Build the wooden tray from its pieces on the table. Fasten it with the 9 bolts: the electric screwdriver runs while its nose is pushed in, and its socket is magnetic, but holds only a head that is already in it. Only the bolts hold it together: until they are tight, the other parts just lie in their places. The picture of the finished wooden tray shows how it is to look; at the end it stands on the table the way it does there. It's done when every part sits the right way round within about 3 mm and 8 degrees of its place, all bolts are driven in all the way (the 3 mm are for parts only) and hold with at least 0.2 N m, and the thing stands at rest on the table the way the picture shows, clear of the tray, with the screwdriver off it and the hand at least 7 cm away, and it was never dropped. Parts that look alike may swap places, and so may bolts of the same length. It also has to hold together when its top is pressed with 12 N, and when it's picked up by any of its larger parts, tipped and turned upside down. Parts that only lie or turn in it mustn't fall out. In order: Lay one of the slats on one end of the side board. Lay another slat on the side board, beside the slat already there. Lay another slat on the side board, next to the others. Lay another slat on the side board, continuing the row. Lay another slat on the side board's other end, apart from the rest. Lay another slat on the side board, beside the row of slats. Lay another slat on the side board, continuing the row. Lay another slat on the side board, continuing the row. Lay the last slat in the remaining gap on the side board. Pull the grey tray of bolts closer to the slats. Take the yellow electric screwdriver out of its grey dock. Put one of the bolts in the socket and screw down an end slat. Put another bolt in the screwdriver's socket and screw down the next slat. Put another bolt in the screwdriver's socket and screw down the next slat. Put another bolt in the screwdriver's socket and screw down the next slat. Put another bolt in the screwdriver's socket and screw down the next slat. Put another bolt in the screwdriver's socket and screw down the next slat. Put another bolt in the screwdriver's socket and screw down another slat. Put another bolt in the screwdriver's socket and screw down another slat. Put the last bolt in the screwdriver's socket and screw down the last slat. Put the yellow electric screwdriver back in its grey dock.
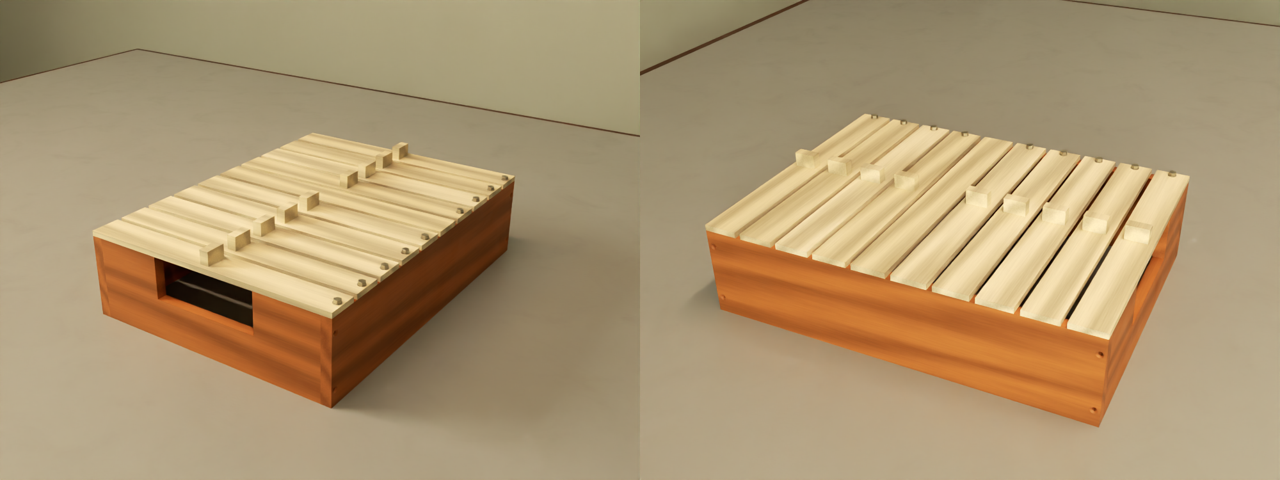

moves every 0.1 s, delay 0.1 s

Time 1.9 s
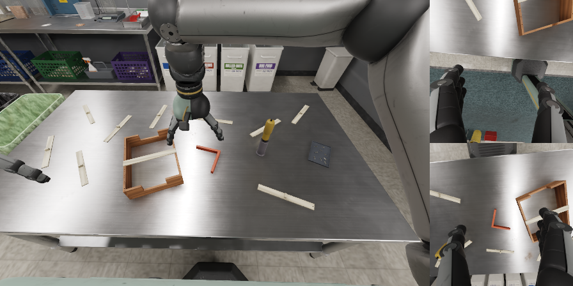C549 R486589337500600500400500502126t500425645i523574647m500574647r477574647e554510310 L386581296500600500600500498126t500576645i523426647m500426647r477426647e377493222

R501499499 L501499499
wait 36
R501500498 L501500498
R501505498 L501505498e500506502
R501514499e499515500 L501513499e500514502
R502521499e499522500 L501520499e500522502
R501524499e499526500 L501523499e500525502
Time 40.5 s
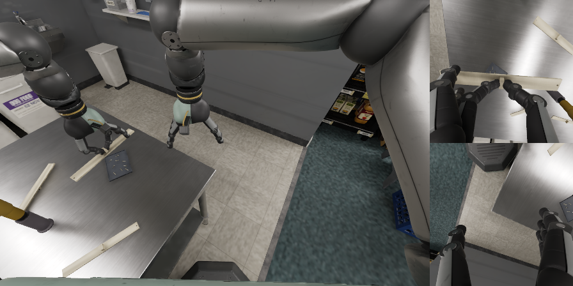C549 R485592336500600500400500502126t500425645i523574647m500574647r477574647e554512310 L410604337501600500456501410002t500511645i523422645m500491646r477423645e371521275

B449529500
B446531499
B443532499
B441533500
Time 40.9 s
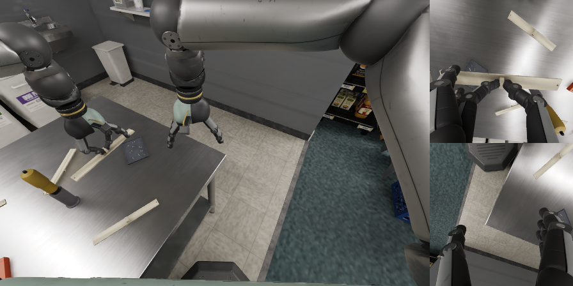C549 R486592336500600500400500502126t500425645i523574647m500574647r477574647e554512310 L410604337501600500456501410002t500511645i523422645m500491646r477423645e371521275

B439534500
B438535499
B437536499
B435537499
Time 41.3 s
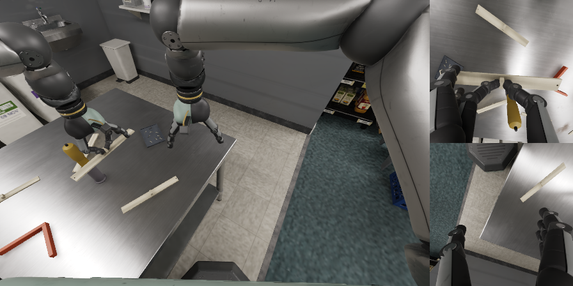C549 R486592336500600500400500502126t500425645i523574647m500574647r477574647e554512310 L410604337501600500456501410002t500511645i523422645m500491646r477423645e371521275

B434537500
B434537500
B434537499
B436537499
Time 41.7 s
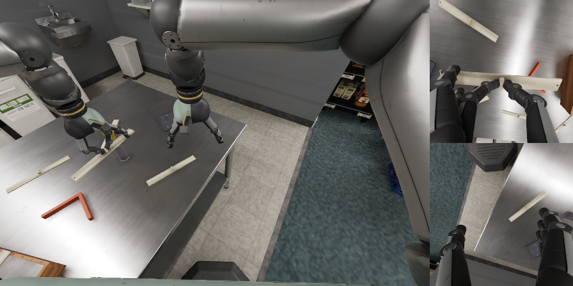C549 R486592336500600500400500502126t500425645i523574647m500574647r477574647e554512311 L410604337501600501456501410002t500511645i523422645m500491646r477423645e371521276

B435537500
B436536500
B438535499
B438535499
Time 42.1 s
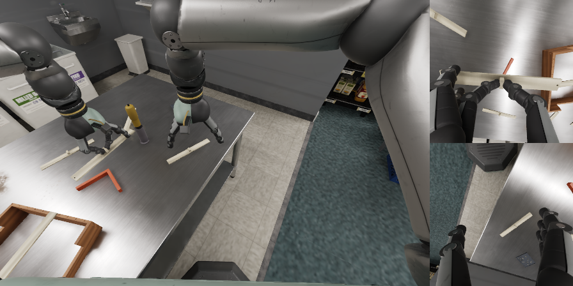C549 R486592336500600500400500502126t500425645i523574647m500574647r477574647e554512310 L410604337501600500456501410002t500511645i523422645m500491646r477423645e371521276

B440534499
B442533500
B444532500
B447530500
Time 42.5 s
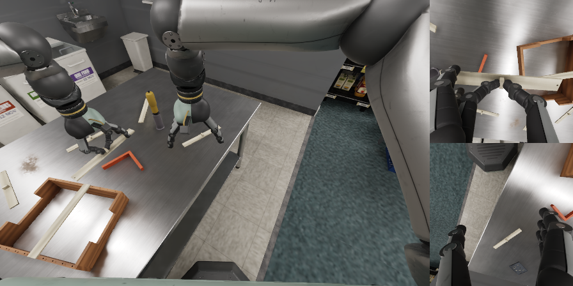C549 R486592336500600500400500502126t500425645i523574647m500574647r477574647e554512311 L410604337501600500456501410002t500511645i523422645m500491646r477423645e371521276

B450528499
B453526499
B457524500
B460523500
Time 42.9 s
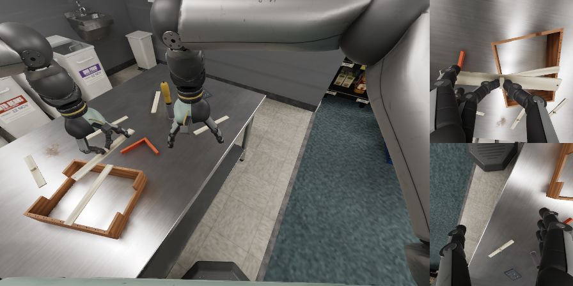C549 R486592337500600500400500502126t500425645i523574647m500574647r477574647e554512311 L410604337501600500456501410002t500511645i523422645m500491646r477423645e371521276

B464521500
B467519500
B471516500
B475514499
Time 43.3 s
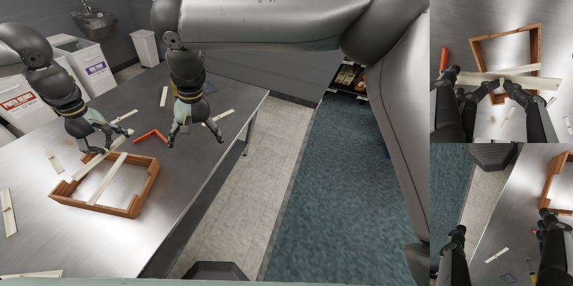C549 R486592337500600500400500502126t500425645i523574647m500574647r477574647e555512311 L410604337501600500456501410002t500511645i523422645m500491646r477423645e372521276

B480511499
B484509500
B488507500
B493504500
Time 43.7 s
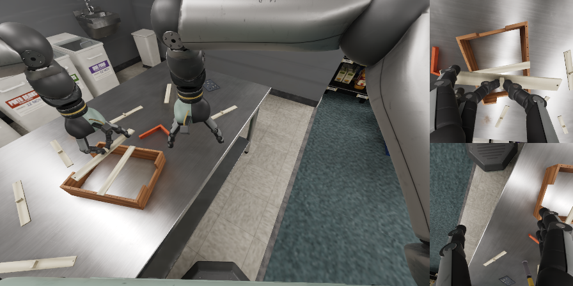C549 R486592337500600500400500502126t500425645i523574647m500574647r477574647e554512311 L410604337501600500456501410002t500511645i523422645m500491646r477423645e371521276

hold
hold
hold
hold
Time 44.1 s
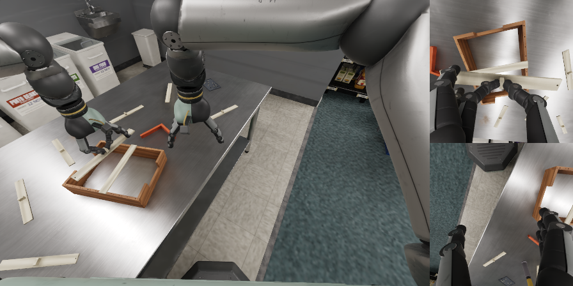C549 R486592336500600500400500502126t500425645i523574647m500574647r477574647e554512310 L410604337501600500456501410002t500511645i523422645m500491646r477423645e371521276

hold
hold
hold
hold
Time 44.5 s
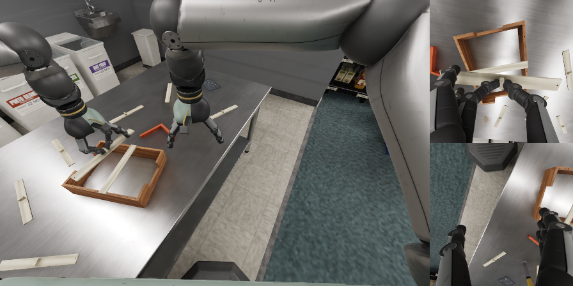C549 R486592336500600500400500502126t500425645i523574647m500574647r477574647e554512311 L410604337501600500456501410002t500511645i523422645m500491646r477423645e371521276

hold
hold
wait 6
L500499499
L498501500
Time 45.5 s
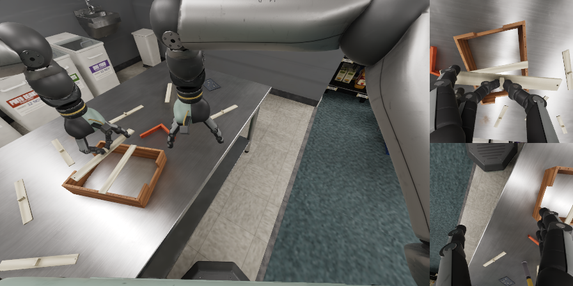C549 R486592336500600500400500502126t500425645i523574647m500574647r477574647e554512310 L410604337501600500456501410002t500511645i523422645m500491646r477423645e371521276

L494503501500499500500e501497500
L487507503500497500500
L479510505500496500500e499502499
L471515508500495500500
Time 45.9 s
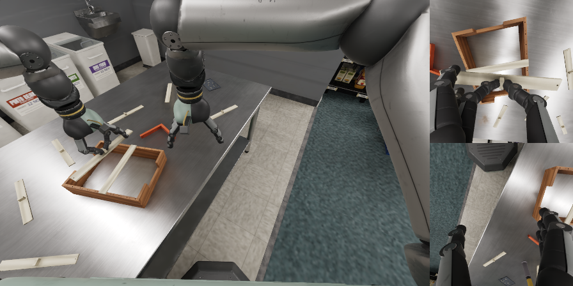C549 R486592336500600500400500502126t500425645i523574647m500574647r477574647e554512310 L405607338501600500459500409002t500511645i523422645m500491646r477423645e370522275

L467517511501494500500
L465520511500493501500
L465520511500494501500
L466520511501494501500
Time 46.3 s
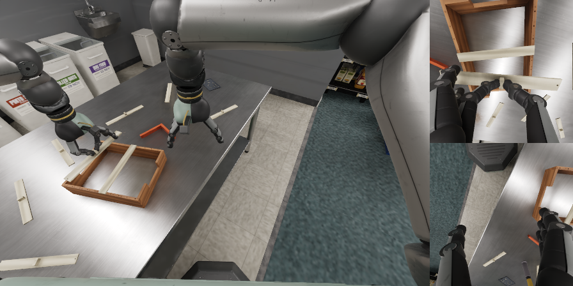C549 R486592336500600500400500502126t500425645i523574647m500574647r477574647e554512310 L391615343501600500467500406002t500511645i523422645m500491646r477423645e369526275

L465520510501493501500
L466519509501494500500
L467518508501494500500
L471516508500495501500
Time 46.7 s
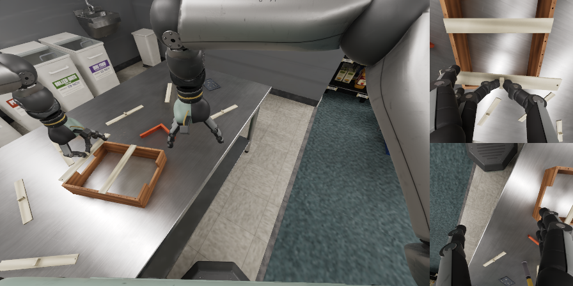C549 R486592336500600500400500502126t500425645i523574647m500574647r477574647e554512310 L375624348501600500476501403002t500511645i523422645m500491646r477423645e369531277

L478512507500496501500e504511511
L486507506501497501500
L492503502
L497499500
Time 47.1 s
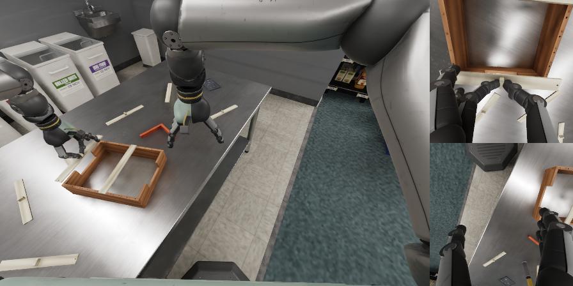C549 R486592336500600500400500502126t500425645i523574647m500574647r477574647e555512310 L366629351500600500481500402002t500511645i523422645m500491646r477423645e370534280

hold
hold
hold
hold
hold
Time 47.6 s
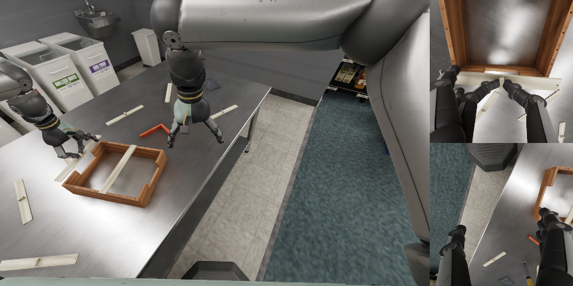C549 R486592336500600500400500502126t500425645i523574647m500574647r477574647e554512310 L366629351500600501481501402002t500511645i523422645m500491646r477423645e370534280

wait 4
L501499499
hold
L501501499
L502507498
L501513498
L501516498e500512504
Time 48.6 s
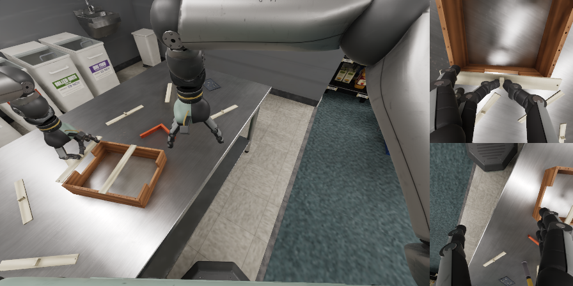C549 R486592336500600500400500502126t500425645i523574647m500574647r477574647e554512310 L366633351500600501481501402002t500511645i523422645m500491646r477423645e370536280

L501513498
L500508498e500510502
L501503499
L501500498
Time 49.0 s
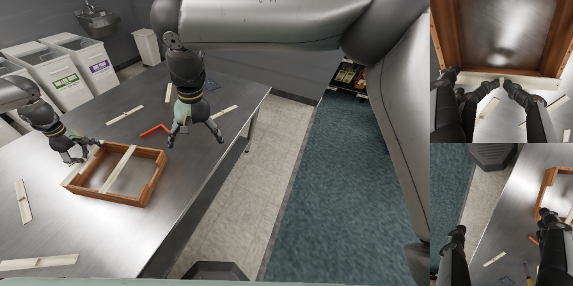C549 R486592336500600500400500502126t500425645i523574647m500574647r477574647e554512310 L366637351500600501481501402002t500511645i523422645m500491646r477423645e369539280

hold
L502500498
L502500499500499500500
hold
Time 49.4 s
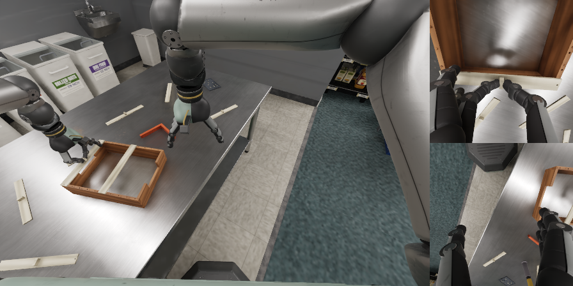C549 R486592336500600500400500502126t500425645i523574647m500574647r477574647e554512310 L366637351500600501482501402002t500511645i523422645m500491646r477423645e369539280

L501499500
hold
L500499500
L500499499
hold
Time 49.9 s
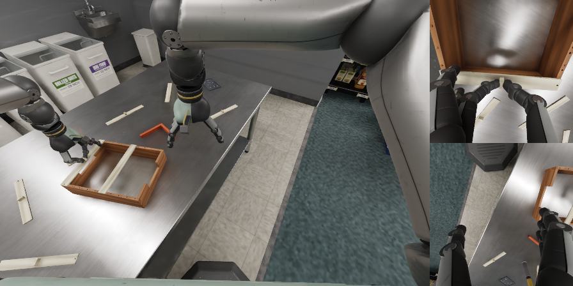C549 R486592336500600500400500502126t500425645i523574647m500574647r477574647e554512310 L366637351500600501482501402002t500511645i523422645m500491646r477423645e369539281

hold
L501499499t500492497m500511495
Lt500499499m500502499
Lt500501500m500499500
hold
Lt500501500
Lt500501500m500499500
Lt500505500m500496500
Lt500506500i500489494m500494500r500489494
Lt500507500i500483491r500486492
